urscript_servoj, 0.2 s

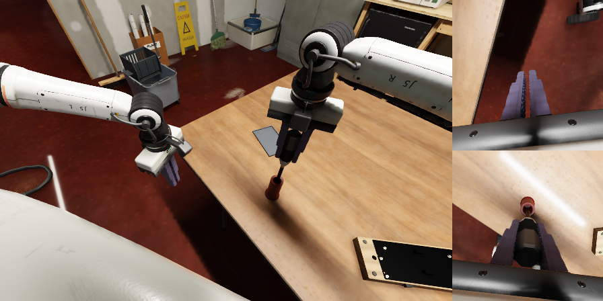R joints 91 7 -90 75 -89 91 68, 490 10 219, 0 0 -100, 1 -100 0, 30. L joints 97 64 -122 118 -100 66 -34, 374 299 92, 1 0 -100, -100 0 -1, 7. Torso joints 404. Base. Head 23 50. Camera 141 30 609, 59 25 -77, 39 -92 0
servoj([1.5889, 0.1237, -1.5680, 1.3139, -1.5556, 1.5831, 1.1859]) # right
rq_move(195) # right
servoj([1.6853, 1.1182, -2.1237, 2.0616, -1.7490, 1.1494, -0.6011]) # left
rq_move(240) # left
set_torso([0.404])
set_base([0.000, 0.000, 0.0000])
set_head([0.3967, 0.8739])

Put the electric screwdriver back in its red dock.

servoj([1.5573, 0.1213, -1.5877, 1.3039, -1.5797, 1.5521, 1.1787]) # right
rq_move(215) # right
servoj([1.6855, 1.1182, -2.1238, 2.0625, -1.7498, 1.1498, -0.6000]) # left
rq_move(238) # left
set_base([0.000, 0.000, -0.0003])
set_head([0.3956, 0.8739])
